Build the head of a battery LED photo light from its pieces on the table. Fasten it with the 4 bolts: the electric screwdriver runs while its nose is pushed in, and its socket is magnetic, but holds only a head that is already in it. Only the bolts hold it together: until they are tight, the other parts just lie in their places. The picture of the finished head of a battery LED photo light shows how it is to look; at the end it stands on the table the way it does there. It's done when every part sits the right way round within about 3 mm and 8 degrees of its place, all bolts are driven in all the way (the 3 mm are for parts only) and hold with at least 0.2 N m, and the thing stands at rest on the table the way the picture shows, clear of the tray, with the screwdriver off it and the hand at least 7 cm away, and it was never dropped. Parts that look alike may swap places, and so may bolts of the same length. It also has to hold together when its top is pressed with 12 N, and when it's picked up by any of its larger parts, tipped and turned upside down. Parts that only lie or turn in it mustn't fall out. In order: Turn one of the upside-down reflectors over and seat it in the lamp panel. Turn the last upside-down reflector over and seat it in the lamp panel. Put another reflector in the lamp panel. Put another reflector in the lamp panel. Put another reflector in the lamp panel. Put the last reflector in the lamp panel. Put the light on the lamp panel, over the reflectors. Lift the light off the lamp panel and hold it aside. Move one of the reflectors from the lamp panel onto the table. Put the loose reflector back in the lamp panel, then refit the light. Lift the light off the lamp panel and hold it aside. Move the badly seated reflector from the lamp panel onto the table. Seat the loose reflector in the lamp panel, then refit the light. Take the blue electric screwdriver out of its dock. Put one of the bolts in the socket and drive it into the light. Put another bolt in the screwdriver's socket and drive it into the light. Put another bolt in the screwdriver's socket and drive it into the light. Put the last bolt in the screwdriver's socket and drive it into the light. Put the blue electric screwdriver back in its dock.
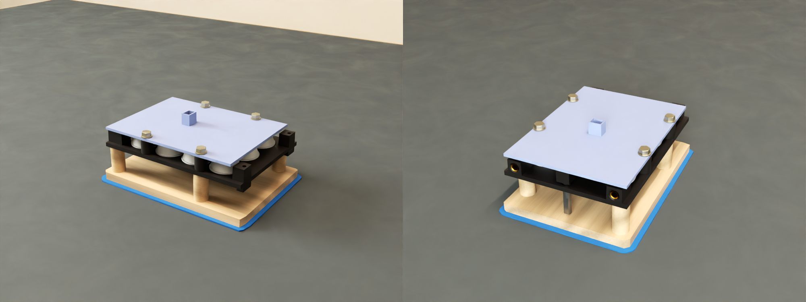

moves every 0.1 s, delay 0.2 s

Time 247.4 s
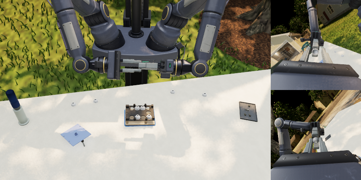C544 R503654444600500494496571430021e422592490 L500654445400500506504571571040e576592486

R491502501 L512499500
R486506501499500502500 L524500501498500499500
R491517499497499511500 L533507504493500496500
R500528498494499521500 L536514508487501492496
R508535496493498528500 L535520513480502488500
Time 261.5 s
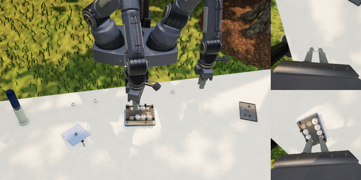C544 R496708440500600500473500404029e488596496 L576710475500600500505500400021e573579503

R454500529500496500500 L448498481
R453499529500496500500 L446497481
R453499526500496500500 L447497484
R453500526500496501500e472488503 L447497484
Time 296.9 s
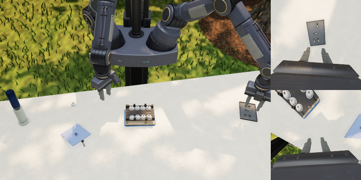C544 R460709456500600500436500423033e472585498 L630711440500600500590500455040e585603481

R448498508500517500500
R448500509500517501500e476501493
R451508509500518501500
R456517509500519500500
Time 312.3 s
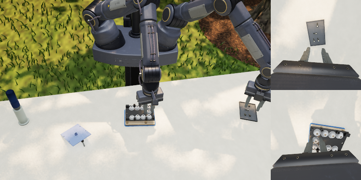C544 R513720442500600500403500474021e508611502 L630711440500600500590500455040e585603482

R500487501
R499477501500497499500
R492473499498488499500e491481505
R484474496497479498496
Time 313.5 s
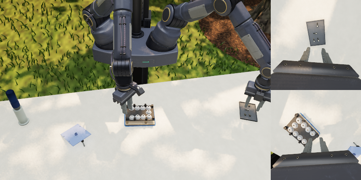C544 R486708433507599492444497417026e481594493 L630711440500600500590500455040e585603482

R446500485493470501500
R446500484493470501500
R446500483492470502496
R448500484492470502500e450508493
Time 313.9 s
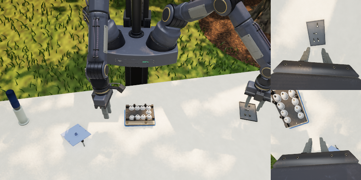C544 R464708426512598487485489402028e460592486 L630711440500600500590500455040e585603481

R449501484491470502500
R453503484491471502500
R463511487491472503500
R477520493492475503500
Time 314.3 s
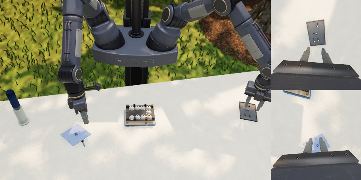C544 R442709418517597482529478407024e437595483 L630711440500600500590500455040e585603482

R489522498494482502500
R497517500497490501500
R500509500e500507495
hold
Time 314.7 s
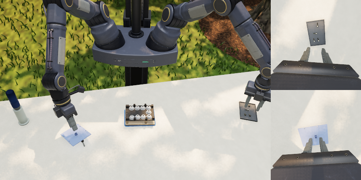C544 R431716414520595478560470426024e423602481 L629711440500600500590500455040e585603482

R501500501499500500500
R500500501
hold
hold
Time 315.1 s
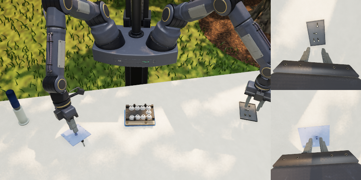C544 R431718414521595477563469429024e422604480 L629711440500600500590500455040e585603482

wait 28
R500501500
R502506497
R503510495
R503511496
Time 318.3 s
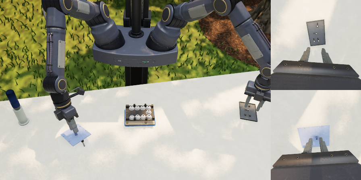C544 R431719414521595477563469429024e422604480 L629711440500600500590500455040e585603482

R502509499
R500504500500499500500
hold
R500499501
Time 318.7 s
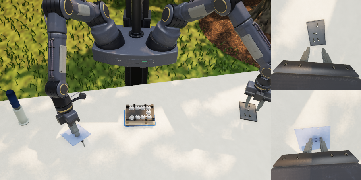C544 R432723412521595477563469429024e423608477 L629711440500600500590500455040e585603482

R500499501500500500476
hold
hold
hold
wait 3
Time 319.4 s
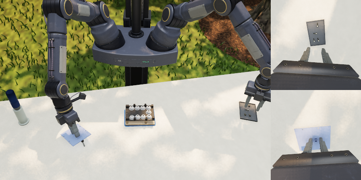C544 R432723412521595478563470429024e423608477 L629711440500600500590500455040e585603482

hold
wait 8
R500499501
R500492500500501500500
R499481499500502499500
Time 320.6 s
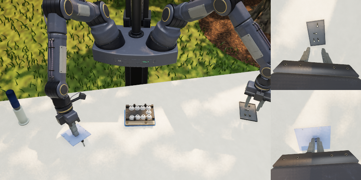C544 R432723412521595478563470429007e423608477 L629711440500600500590500455040e585603482

R499469500503510498500
R500461502507520497500
R506460503508527497500
R512465505508529497500e532479508
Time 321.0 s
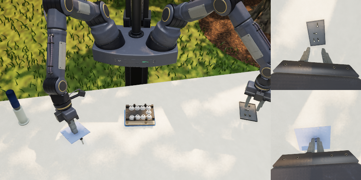C544 R432716412521595478558470425007e424604479 L629711440500600500590500455040e585603482

R519472507509529497500
R524479509509529498500
R529487511508529498500
R535491513507530498500
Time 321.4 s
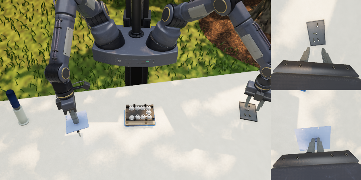C544 R437701413517597482521479405007e436594484 L629711440500600500590500455040e585603482

R540494515507530498500
R543496516507529499500e544497508
R544498517506529499500
R545500517506530499500
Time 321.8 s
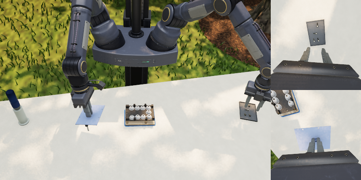C544 R452697419512598487477490403007e452590487 L629711440500600500590500455040e585603481

R543500515506529500500
R543500514506530500500e545508511
R542499514505530500500
R542500517505530500500
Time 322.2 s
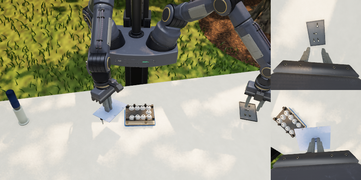C544 R471697425508599491438498421007e470590492 L630711440500600500590500455040e585603482

R541502517504529501500
R539505516504530501500
R532511512504529501500e533520509
R522518508503528501500
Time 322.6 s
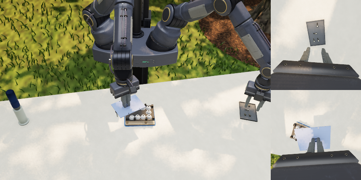C544 R490697431504600496410501456007e488594498 L630711440500600500590500455040e585603482

R511521505502521501500
R503519504502513501500
R499512502
R499504501500502500500
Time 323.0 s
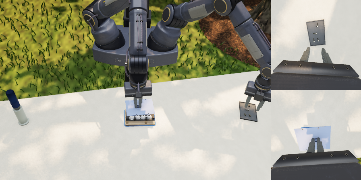C544 R500704435501600500400501493007e499602501 L630711440500600500590500455040e585603482

hold
hold
hold
hold
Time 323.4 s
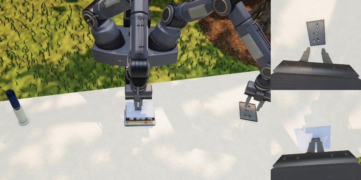C544 R500707435500600501400500498007e500604500 L630711440500600500590500455040e585603482

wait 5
R499500502
R499501509
R498502516499500500500
R498504516
R497505511
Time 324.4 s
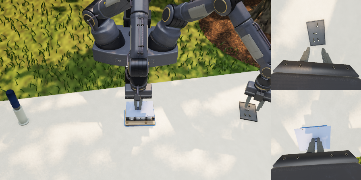C544 R500708437500600500400500498007e500603500 L630711440500600500590500455040e585603482

R498504506
hold
hold
hold
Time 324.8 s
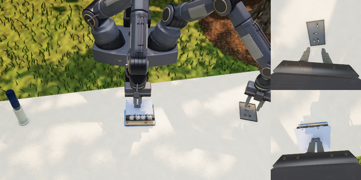C544 R500710441500600500400500498007e501602502 L630711440500600500590500455040e585603482

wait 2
R499500501
R499501501
R499502502
R499502502
hold
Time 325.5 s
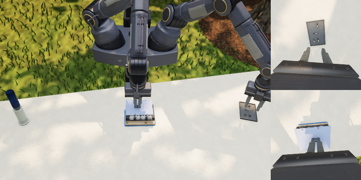C544 R500710441500600500400500498007e501602502 L630711440500600500590500455040e585603482

R498501502
R498500501
R498500499
R499499499
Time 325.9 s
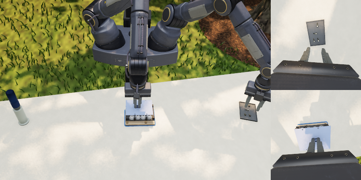C544 R499711442500600500400500498007e501602502 L630711440500600500590500455040e585603482

R500500499
R501500500
R502500501
R501500502
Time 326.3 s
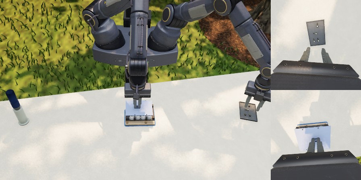C544 R499711441500600500400500499007e501603502 L630711440500600500590500455040e585603482

R500500503
R498500503
R497501502
R497501501
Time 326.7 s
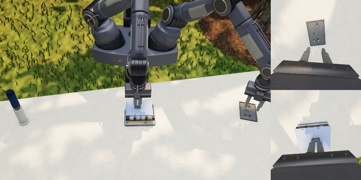C544 R500712442500600499400500498007e501603502 L630711440500600500590500455040e585603482

R498501499
R499501499
R500501500
hold
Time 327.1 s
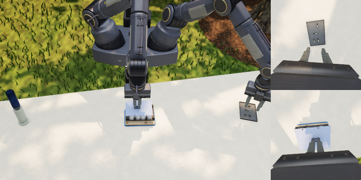C544 R499712441500600500400500498007e501603501 L630711440500600500590500455040e585603482

hold
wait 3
Re459480478
R499500501
R499501499
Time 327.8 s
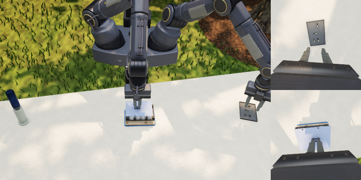C544 R499713441500600500400500498007e501603501 L630711440500600500590500455040e585603482

R500506502
R500507501
R499506501
R499503501
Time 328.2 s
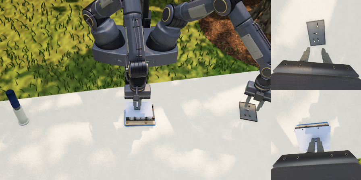C544 R499714441500600500400500498007e491599495 L630711440500600500590500455040e585603481

R499501501
hold
hold
hold
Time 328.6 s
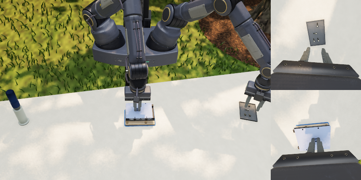C544 R499716441500600500400500498007e491600494 L630711440500600500590500455040e585603481

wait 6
R499500501
R499502501499500500500
R499503501
R500502502
hold
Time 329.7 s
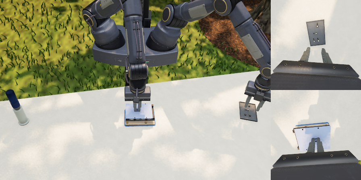C544 R499717441500600499400500498007e491600494 L630711440500600500590500455040e585603481

R499501503 L499499501
R498501502
R497501501
hold
R498501499
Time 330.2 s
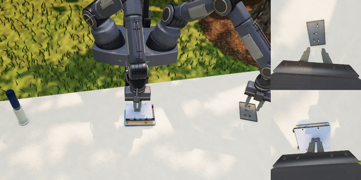C544 R499717442500600499400500498007e491600494 L630711440500600500590500455040e585603481

R499500499
R499500499
R500501499
R501501500
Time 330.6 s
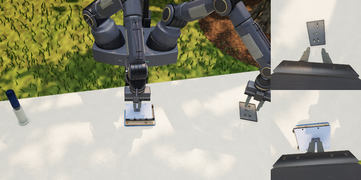C544 R499717441500600499400500498007e491600494 L629711440500600500590500455040e585603481

R501500501
hold
R500500502
R499501503
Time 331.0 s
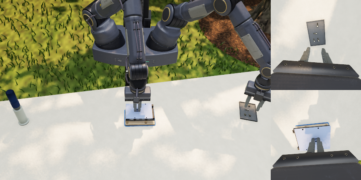C544 R499717441500600499400500499007e492600494 L629711440500600500590500455040e585603481

hold
R498500502
R497501501
R497501500
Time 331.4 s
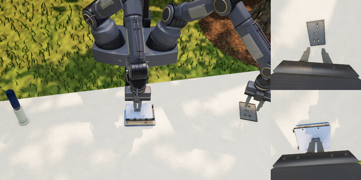C544 R499717442500600499400500498007e492600495 L629711440500600500590500455040e585603481

R498500499
hold
R499501499
R500501500
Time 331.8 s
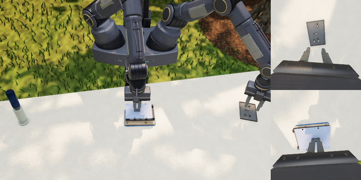C544 R499717441500600499400500498007e491600494 L630711440500600500590500455040e585603482

hold
R500500501
hold
hold
R499500501
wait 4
Re465494481
hold
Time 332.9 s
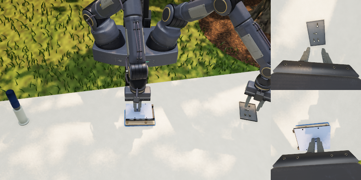C544 R499717441500600499400500498007e491600494 L629711440500600500590500455040e585603481

hold
hold
hold
hold
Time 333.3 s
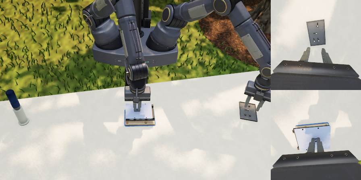C544 R499717441500600499400500498007e482598490 L629711440500600500590500455040e585603482

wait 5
R499500500
R499500500500500499517
hold
hold
hold
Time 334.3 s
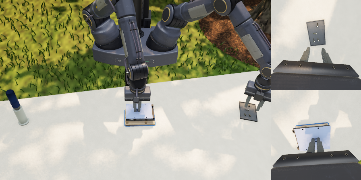C544 R499717441500600499400500498007e482598490 L629711440500600500590500455040e585603482

hold
hold
R499497501
R499491501499500501500
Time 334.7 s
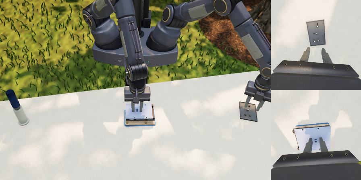C544 R499717441500600499400500498024e482598489 L629711440500600500590500455040e585603482

R502487503499500502500
R509489509499500502500
R514495514499500502476
R514501516498500501500
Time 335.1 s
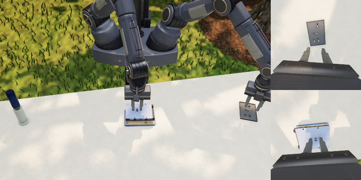C544 R500714441499600498400499498024e483596491 L629711440500600500590500455040e585603482

R511505513499500501500
R505508508
R501509503500500500500
hold
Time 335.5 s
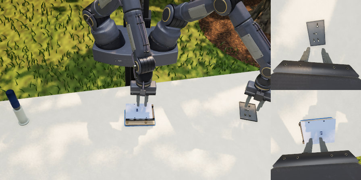C544 R505714447497600497400497498016e488596496 L630711440500600500590500455040e585603482

hold
hold
hold
hold
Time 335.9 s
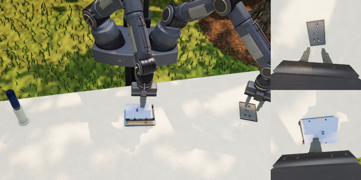C544 R506716448497600497400497498000e489597496 L629711440500600500590500455040e585603482

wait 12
R500501501
R500502501
R500503501
hold
hold
hold
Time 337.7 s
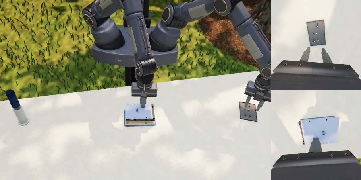C544 R506717448497600497400497498000e489598495 L629711440500600500590500455040e585603482

R499500501
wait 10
R499494501
R498487501501500499500
R493486496501500498500
R486492488502500498524
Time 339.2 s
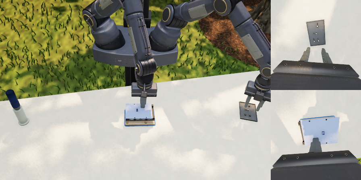C544 R506717448497600497400497498000e489597495 L629711440500600500590500455040e585603482

R483499484502500498500
R484504485
R490508492
R496510499
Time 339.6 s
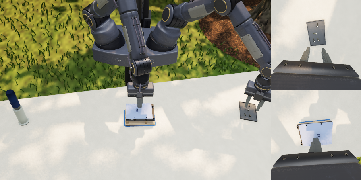C544 R501713443499600499400499498000e483596492 L629711440500600500590500455040e585603482

R499508502
R499503501500500499500
hold
R499499501500500500500
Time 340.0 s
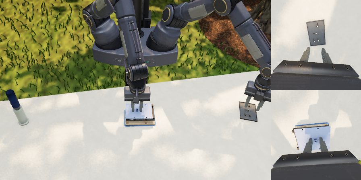C544 R499717441500600500400500498024e482598489 L630711440500600500590500455040e585603482

hold
hold
hold
hold
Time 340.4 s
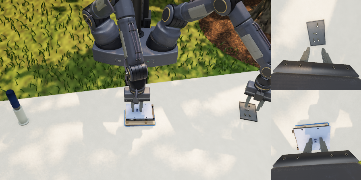C544 R499717441500600500400500498024e482598489 L629711440500600500590500455040e585603482

hold
hold
hold
R499499501500500500476
R500498501
R501496500
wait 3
